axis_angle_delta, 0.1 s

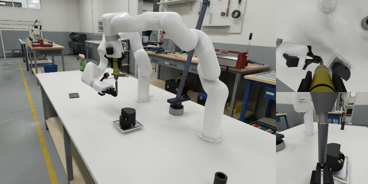R 406 -160 922, -37 90 -22, 93 38 0, 4. L 400 -136 1111, -23 -15 -96, -59 81 2, 37. Camera 909 894 1305, -52 -80 -30, -84 54 3

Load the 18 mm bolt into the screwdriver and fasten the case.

right position: 0.0 0.0 0.1; rotation: 0.94 0.34 -0.03 0.3; gripper: 0.0
left position: 0.0 0.0 -0.2; rotation: -0.98 0.20 -0.06 0.1; gripper: 0.0
